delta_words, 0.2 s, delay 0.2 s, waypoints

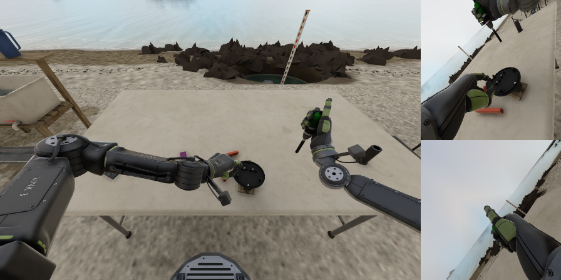R 307 294 427, -62 -21 76, 78 -22 58, 0, tips 68 94 80, 22 47 83, 6 36 71, -12 35 71, -28 43 74. L 63 489 298, 18 97 18, -68 25 -68, 0, tips 33 -78 95, 28 -110 121, 5 -40 64, -9 -38 59, -22 -37 55. Base. Head 0 45. Camera 590, 0 71 71, 100 0 0

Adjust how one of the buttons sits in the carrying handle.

R right 36 up 6 away 22 cw 6t496502500i500500499m500502498r500501497l500500498 L left 1 away 1 tipaway 0t500500499i500500500m500500500r500500501l501499501 B500500500
